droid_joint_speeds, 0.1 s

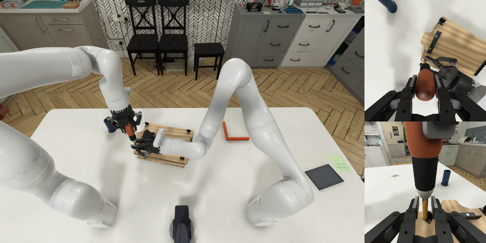R joints 22 63 -42 128 14 -63 39, 337 211 901, 26 92 -29, 96 -27 0, 25. L joints 19 2 -3 113 1 64 -35, 339 221 1023, 0 0 -100, 22 -97 0, 34. Camera -84 -1 1581, 63 -1 -77, -1 -100 0

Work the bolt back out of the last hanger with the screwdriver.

[0.22, 0.02, -0.04, 0.06, -0.45, -0.38, 0.01, 0.70, 0.00, 0.00, 0.00, 0.00, 0.00, 0.00, 0.00, 1.00]
